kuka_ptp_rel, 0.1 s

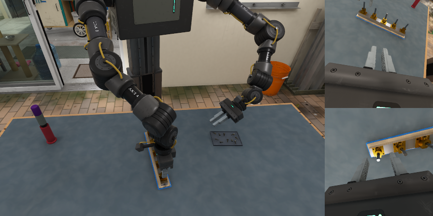R joints 63 7 -87 42 -70 -17 39, 586 -150 89, 0 0 -100, -99 13 0, 52. L joints 56 42 -102 82 -16 30 -135, 478 149 143, 0 -86 -51, -99 -5 9, 15. Torso joints 901. Camera 1005 -327 777, -71 29 -64, 37 93 1

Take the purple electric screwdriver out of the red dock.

R: PTP_REL {A1 0.98, A2 3.87, A3 -1.09, A4 7.89, A5 -1.35, A6 0.29, A7 4.54}
R: GRIP(51.9)
L: PTP_REL {A1 1.64, A2 0.25, A3 -0.38, A4 1.79, A5 -3.82, A6 -4.81, A7 5.08}
SET_torso({t1 -1.3})
